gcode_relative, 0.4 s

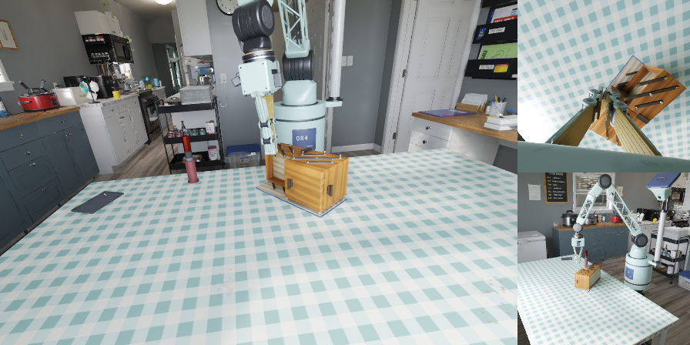R 609 -240 205, 6 8 -99, -90 44 -2, 5. Base. Camera 1327 -337 430, -92 7 -39, 10 99 -6

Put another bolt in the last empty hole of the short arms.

G91 G1 X17.2 Y78.5 Z0.2 A6.1 B-5.3 C2.1 S0.0
